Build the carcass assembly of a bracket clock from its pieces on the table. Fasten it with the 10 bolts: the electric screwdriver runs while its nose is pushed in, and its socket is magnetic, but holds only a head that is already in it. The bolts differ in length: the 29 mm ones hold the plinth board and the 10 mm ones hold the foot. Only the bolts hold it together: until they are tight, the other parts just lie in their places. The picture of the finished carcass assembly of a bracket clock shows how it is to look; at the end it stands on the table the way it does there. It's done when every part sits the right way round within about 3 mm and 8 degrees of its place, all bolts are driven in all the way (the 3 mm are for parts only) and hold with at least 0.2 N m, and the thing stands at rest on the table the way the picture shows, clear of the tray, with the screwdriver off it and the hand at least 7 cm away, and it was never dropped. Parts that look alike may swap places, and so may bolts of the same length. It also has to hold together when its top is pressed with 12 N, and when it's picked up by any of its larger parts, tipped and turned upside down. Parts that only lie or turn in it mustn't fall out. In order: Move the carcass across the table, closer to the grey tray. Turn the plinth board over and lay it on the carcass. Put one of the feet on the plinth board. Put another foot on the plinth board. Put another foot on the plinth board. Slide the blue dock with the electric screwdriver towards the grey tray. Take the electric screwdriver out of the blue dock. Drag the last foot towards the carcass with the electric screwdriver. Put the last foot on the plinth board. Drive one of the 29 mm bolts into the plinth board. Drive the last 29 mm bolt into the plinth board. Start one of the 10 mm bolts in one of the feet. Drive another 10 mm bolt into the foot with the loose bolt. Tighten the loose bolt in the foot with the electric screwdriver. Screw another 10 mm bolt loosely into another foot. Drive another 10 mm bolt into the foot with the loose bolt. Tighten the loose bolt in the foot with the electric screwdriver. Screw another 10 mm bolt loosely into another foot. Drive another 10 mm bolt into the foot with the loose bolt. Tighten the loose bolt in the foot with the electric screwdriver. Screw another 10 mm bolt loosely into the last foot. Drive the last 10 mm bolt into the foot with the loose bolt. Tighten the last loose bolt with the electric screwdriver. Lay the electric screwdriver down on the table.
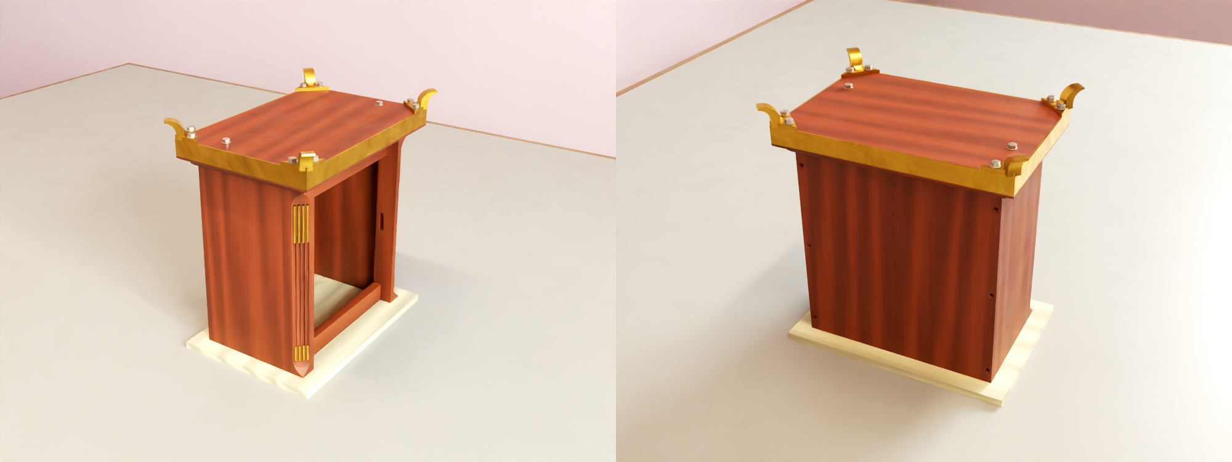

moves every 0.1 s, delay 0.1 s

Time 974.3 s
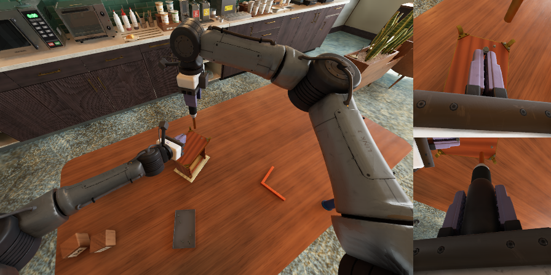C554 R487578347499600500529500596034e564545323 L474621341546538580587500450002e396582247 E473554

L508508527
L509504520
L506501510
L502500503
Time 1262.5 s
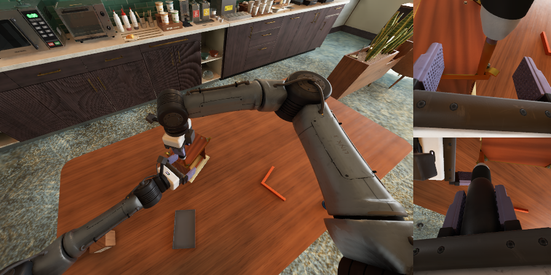C554 R477604315499600500529501596034e558556324 L476636317562526574577501436094e390612225 E473554

hold
hold
hold
hold
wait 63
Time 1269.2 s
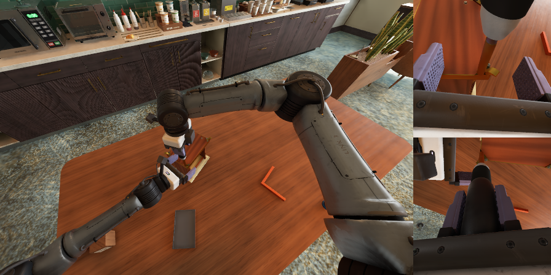C554 R477604315499600500529501596034e558556324 L476636317562526574577501436094e390612225 E473554

hold
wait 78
R500501499
R501497499
R501494500
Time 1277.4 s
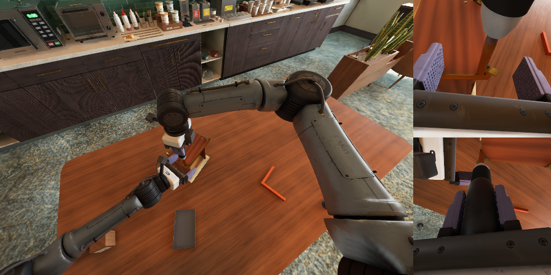C554 R477603315499600500529500596034e558556324 L476636317562526574577501436094e390612225 E473554

R500492500
R500487500
R501486500 L500500500
R512496498503495498500 L498492498
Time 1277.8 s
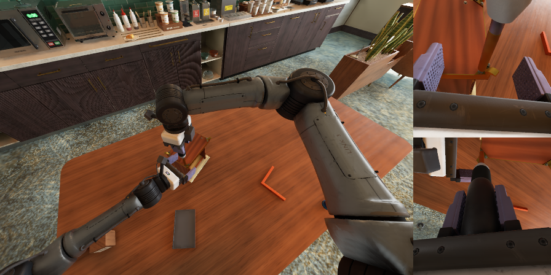C554 R477600315499600500529500596034e559554324 L476636317562526574577501436094e390612225 E473554

R524509496507489497500 L496481496
R534519495510485495500e524499501 L493474492502500498500
R538522495511484494500 L490475487504500497500
R540523497512483493500 L483475479508500494500
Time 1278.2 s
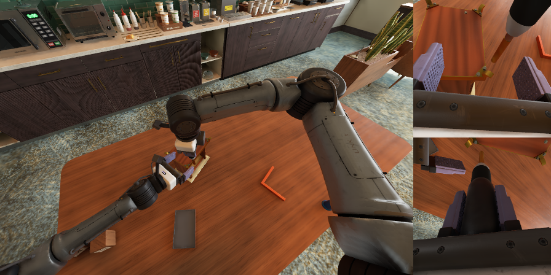C554 R488605313503599511513488598034e565554324 L473629314562524575577500436094e387609224 E473554

R540524499512482492500 L477475472511500490500
R539525502512481491500 L473474468513500489500
R538526505512482489500 L474474468513500490500
R537526508511482488500e519506498 L479479475511500491500
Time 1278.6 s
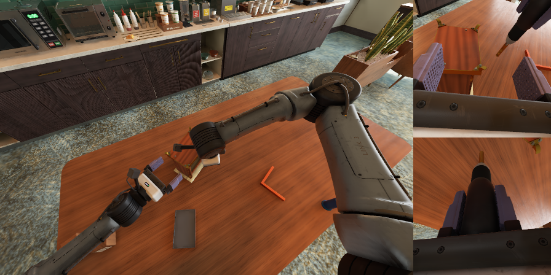C554 R505616314509595531484471594034e576557324 L464618303564505577577500436094e382614207 E473554

R536526511511482488500 L485485482508500493500
R535527514511483487500 L492492491
R534527515511483486500
R532527518511484484500e512508498
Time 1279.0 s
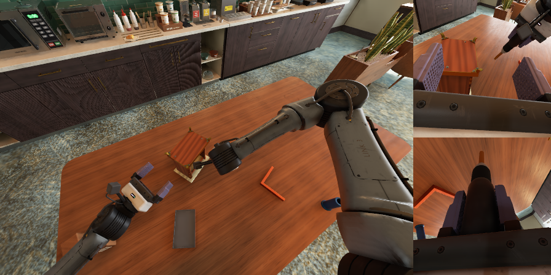C554 R520628319516586549455462581034e584561323 L459613296564493577577500436094e382619194 E473554

R532527521510485484500
R530527523510485483500
R528527525510485483500e512518497
R526527527510487482500e517529495
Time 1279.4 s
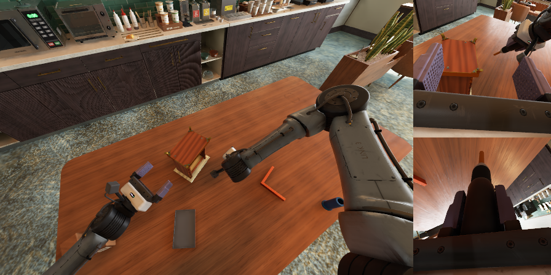C554 R533639328522573565429466561034e589564322 L459612296564493577577500436094e381619194 E473554

R525526528509488482500e520534493 Le501501498
R524525530509489482500e520533491
R523524532509490482500e516528491 L500499500501500500500
R521528533508491482500e510528492 L500503500
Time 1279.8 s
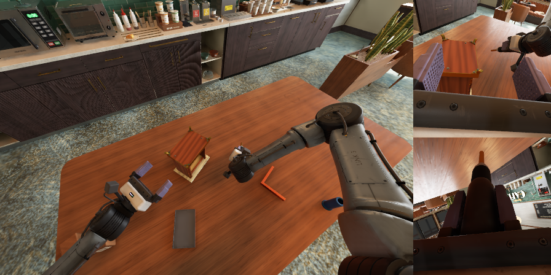C554 R544650340526557578412480544034e597576319 L459612296564492577577500436094e381619194 E473554

R518525533507492483500e504523494
R513524528506494486500e500521496
R508524519504496491500e498521496
R504524510502498495500
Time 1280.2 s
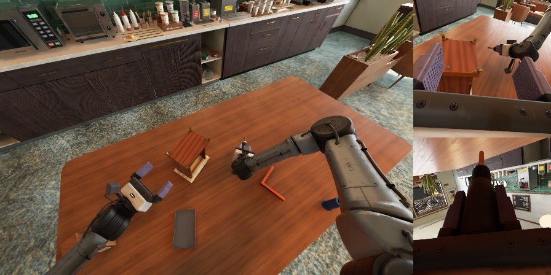C554 R551661352529544585406498533034e600587316 L459612296564492577577501436094e382619194 E473554

R501523504
R499519500
R499513498
R498510498
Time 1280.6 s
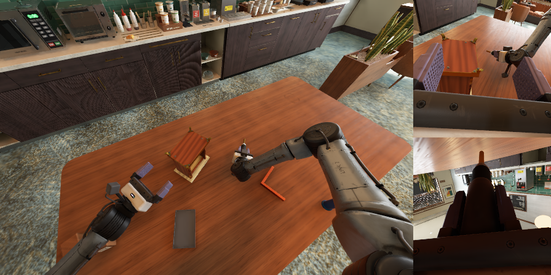C554 R551670353529542586405500532034e597594316 L459613296564492577577501436094e382619194 E473554

R499510498
R499512497
R499513496
R499514496
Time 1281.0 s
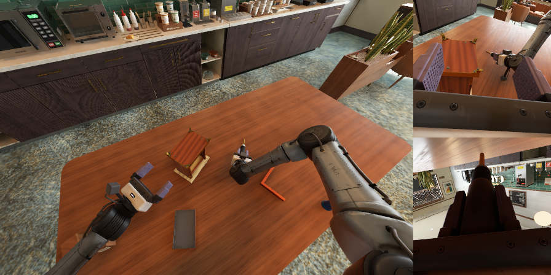C554 R551673353529538588405500532034e594597315 L459613296564492577577501436094e382619194 E473554

R499515495
R499515496
R499515496
R500514495
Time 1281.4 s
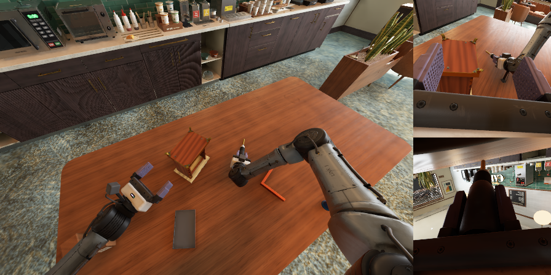C554 R550677351530537588405500532034e592600315 L459613296564492577577501436094e382620194 E473554

R500515495
R499514495
R499514495
R499511495
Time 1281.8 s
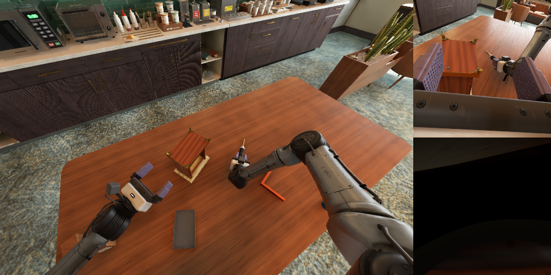C554 R550682350530537588405500532033e591603314 L459613296564492577577501436094e382619194 E473554

hold
hold
hold
hold
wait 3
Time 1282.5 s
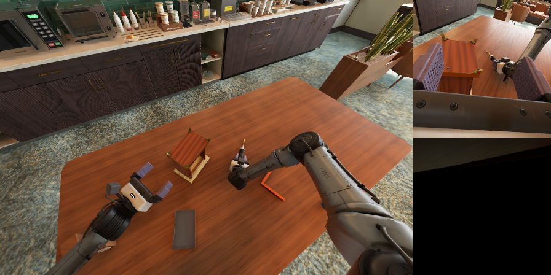C554 R550683350530538588405500532034e590605314 L459613296564492577577501436094e382620194 E473554

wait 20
R500504497495500502516
hold
hold
hold
hold
hold
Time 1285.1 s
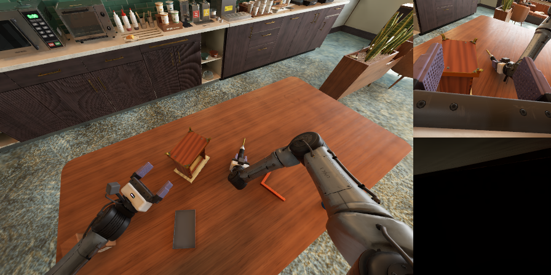C554 R550684349529540587405499532045e590604314 L459613296564492577577501436094e382619194 E473554

hold
hold
R498495497
R497485491
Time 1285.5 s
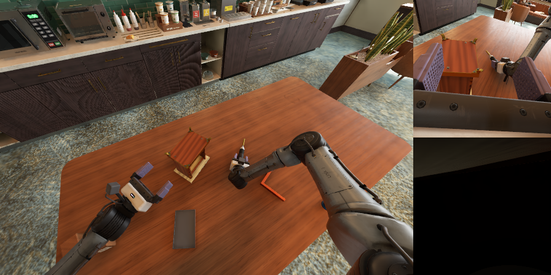C554 R550684349529542586405499532050e591604314 L459613296564492577577501436094e382619194 E473554

R496477488
R496473486e506486504
R496474487
R495478489
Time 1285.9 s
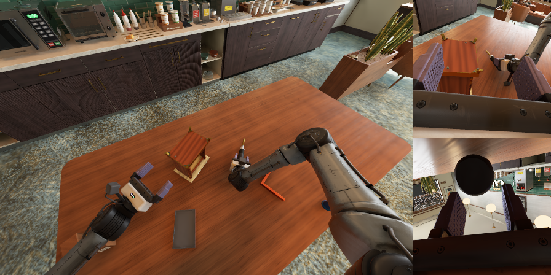C554 R548674344529542586405499532050e593599315 L459613296564492577577501436094e382619194 E473554

R497485492
R499494496
hold
hold
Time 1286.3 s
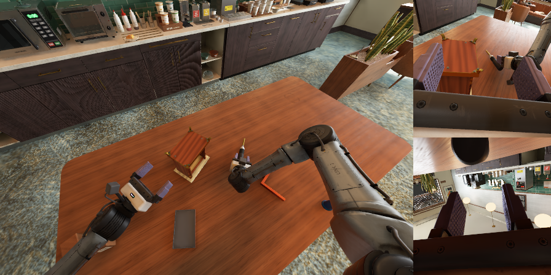C554 R547668341529542586405499532050e595597316 L459612296564492577577501436094e382619194 E473554

hold
hold
R500500500
hold
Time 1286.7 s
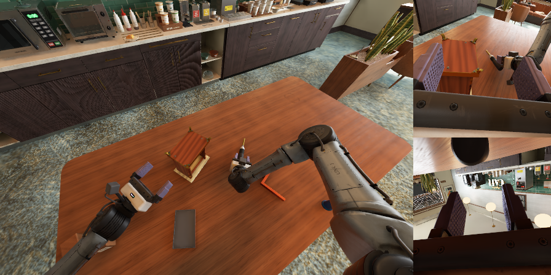C554 R547669341529542586405499532050e595597316 L459612296564492577577501436094e382619194 E473554

hold
hold
hold
hold
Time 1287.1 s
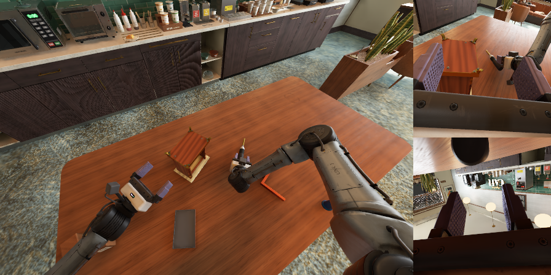C554 R547668341529542586405499532050e595597316 L459612296564492577577501436094e382619194 E473554

done
